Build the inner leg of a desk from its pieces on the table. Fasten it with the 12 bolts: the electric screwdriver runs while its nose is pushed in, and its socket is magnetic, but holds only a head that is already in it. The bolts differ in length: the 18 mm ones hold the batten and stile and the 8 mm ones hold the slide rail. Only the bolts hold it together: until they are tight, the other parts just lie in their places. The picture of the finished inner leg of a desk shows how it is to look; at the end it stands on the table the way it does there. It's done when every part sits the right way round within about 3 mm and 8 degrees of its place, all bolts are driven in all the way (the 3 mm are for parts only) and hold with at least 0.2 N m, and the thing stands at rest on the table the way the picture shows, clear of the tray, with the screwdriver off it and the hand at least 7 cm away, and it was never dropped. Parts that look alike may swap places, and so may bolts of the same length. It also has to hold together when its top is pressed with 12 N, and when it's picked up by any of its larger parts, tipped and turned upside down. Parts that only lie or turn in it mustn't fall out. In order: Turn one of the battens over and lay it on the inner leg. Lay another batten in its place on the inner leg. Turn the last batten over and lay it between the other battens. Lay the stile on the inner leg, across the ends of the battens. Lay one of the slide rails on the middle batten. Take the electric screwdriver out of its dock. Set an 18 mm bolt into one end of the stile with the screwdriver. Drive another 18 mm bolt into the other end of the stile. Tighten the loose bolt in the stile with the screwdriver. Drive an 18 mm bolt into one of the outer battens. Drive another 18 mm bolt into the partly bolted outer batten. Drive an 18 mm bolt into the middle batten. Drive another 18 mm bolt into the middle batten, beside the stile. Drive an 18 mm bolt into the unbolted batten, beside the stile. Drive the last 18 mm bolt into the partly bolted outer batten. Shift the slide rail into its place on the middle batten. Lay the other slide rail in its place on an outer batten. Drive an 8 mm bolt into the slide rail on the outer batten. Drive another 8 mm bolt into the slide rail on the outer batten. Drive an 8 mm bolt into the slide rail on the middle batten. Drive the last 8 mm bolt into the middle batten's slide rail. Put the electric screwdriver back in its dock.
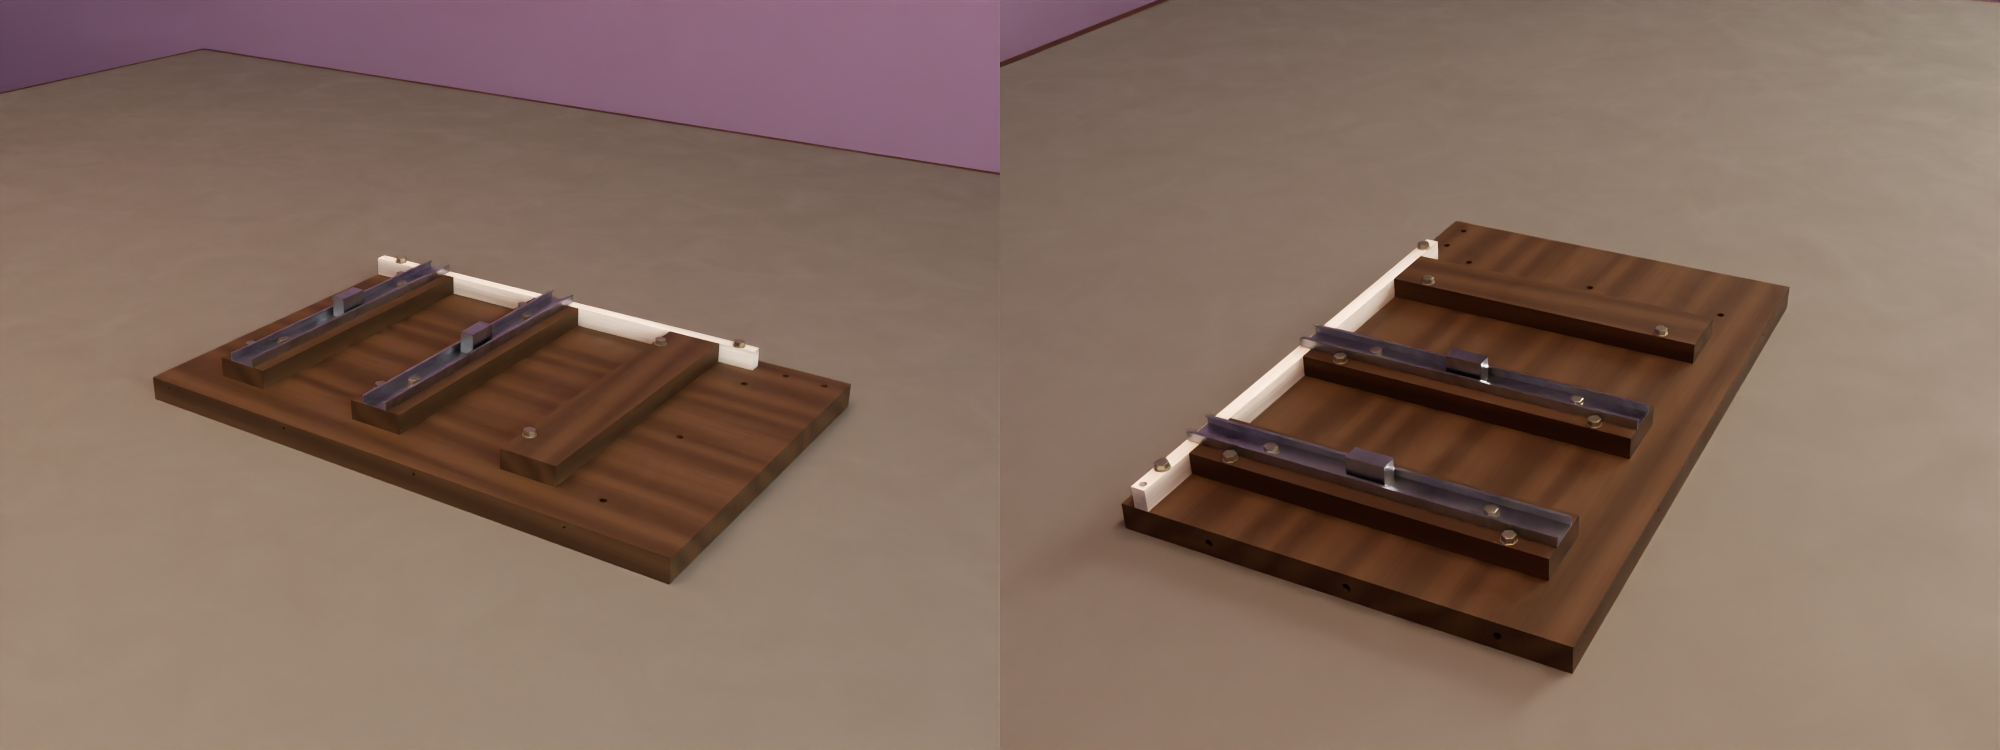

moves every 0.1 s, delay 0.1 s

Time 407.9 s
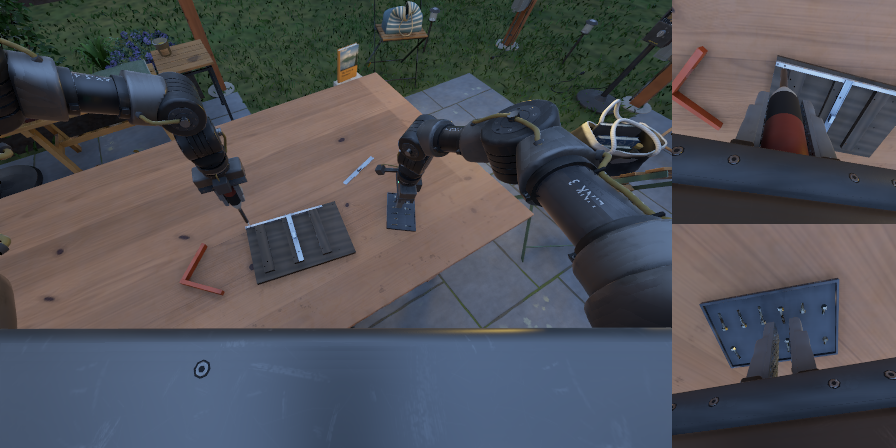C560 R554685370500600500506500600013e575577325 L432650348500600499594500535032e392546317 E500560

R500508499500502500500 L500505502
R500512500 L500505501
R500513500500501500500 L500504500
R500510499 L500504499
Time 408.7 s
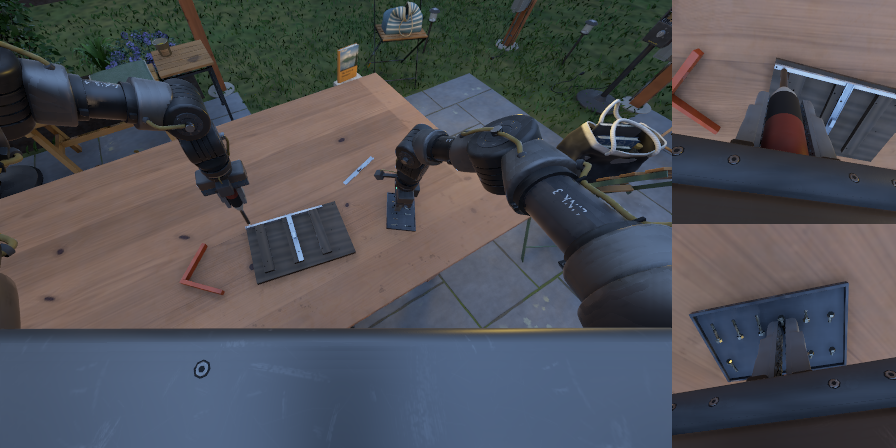C560 R554691370500600500508500600006e572583324 L432653349500600500594500535032e393549318 E500560

hold
hold
R500501500500500500497
hold
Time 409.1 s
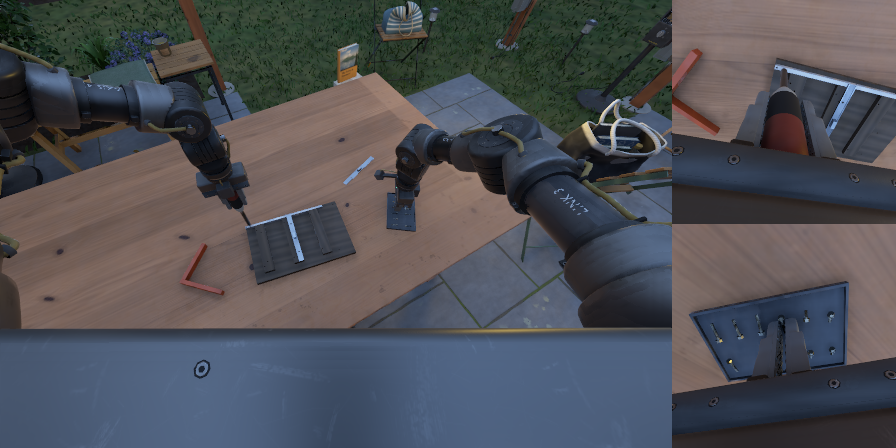C560 R554691369500600500508500600006e573582324 L432655348500600499594500535032e393549317 E500560

hold
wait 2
R500501500500500500497
hold
hold
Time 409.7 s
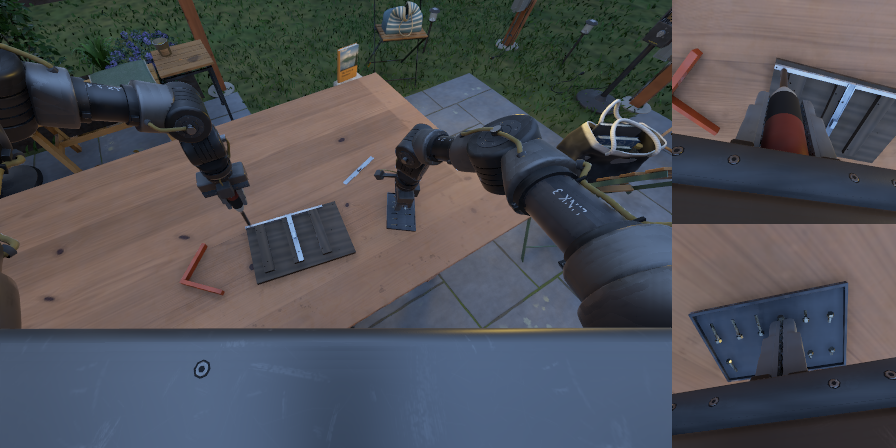C560 R554691370500600500508500600002e572582324 L432654348500600500594500535032e393549318 E500560

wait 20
R500499500
R500494499 L500501500
R499486497500500502500 L500503500
R496477490501501508500 L500504500
R492473482502501515500 L501504500
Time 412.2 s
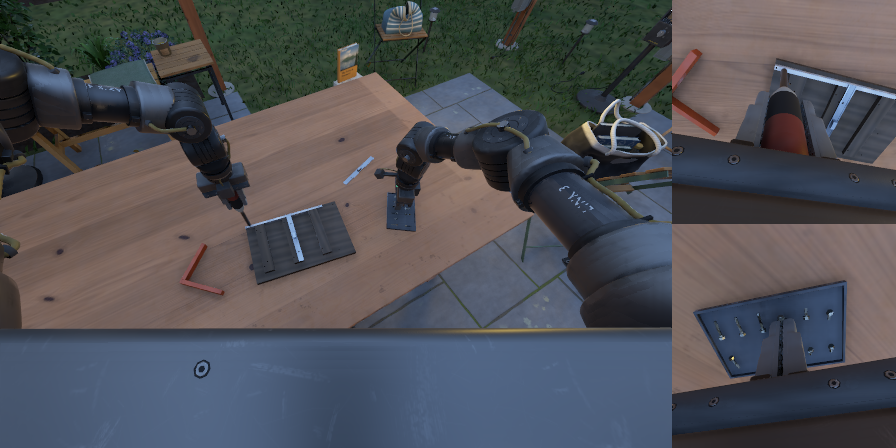C560 R554688369499600500508500600002e575580324 L432655348500600499594500535032e393550317 E500560

R488476473504501522500e575490483 L501505500
R485481467504501528500 L501506500
R484483466504502530500
R483483465504502530500
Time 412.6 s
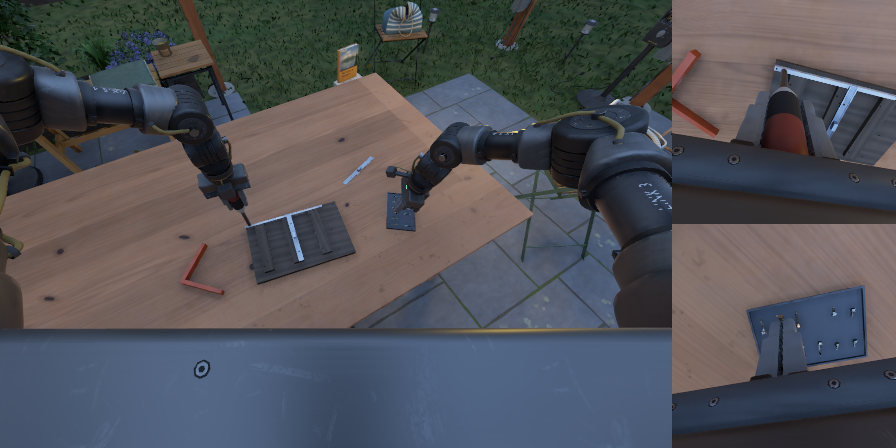C560 R549678359471596505510498599002e603575319 L432656349500600499594501535032e393551318 E500560

R482483464504501530500
R483483464504501530500 L499503500
R484483464504501530500 L499503499
R485482464503501531500
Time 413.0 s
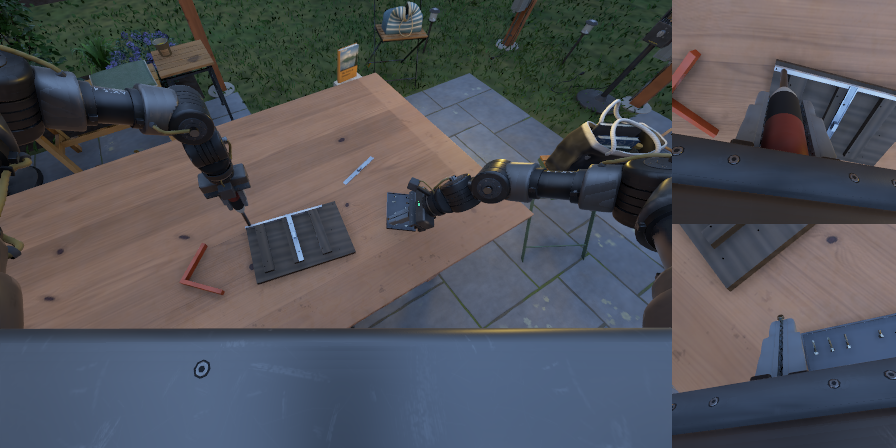C560 R542671343434574511513497599002e626582302 L432656349500600499594501535032e393551318 E500560

R486481465503501531500
R486480465504501530500
R487481465504500529500
R490483469504500526500
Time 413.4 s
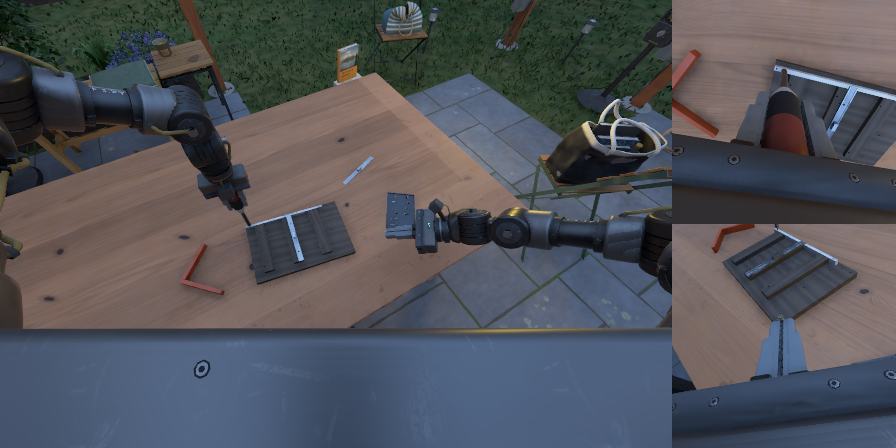C560 R535663328409539515516499599002e635593286 L431656349500600499594500535032e393551318 E500560

R493487477503501520500
R496492486502500513500
R498497494
R499500498500500502500
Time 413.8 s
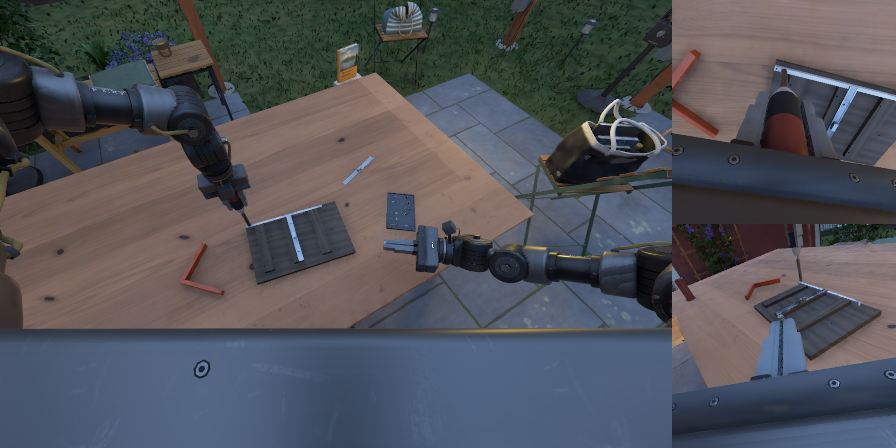C560 R532657318402511516516500599002e636601277 L431656349500600500594500535032e393551318 E500560

hold
hold
hold
hold
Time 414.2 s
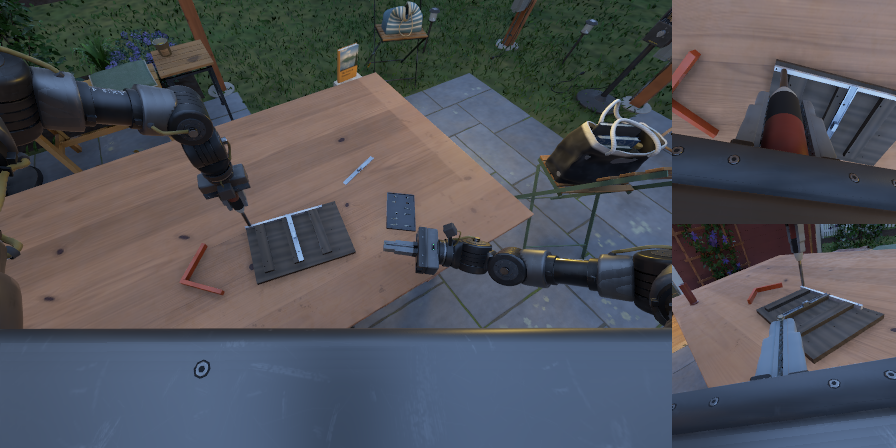C560 R532657318402509516516500599002e636602276 L431656349500600499594500535032e393551318 E500560

hold
hold
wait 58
L498502499500500498500
L492501497503500492500
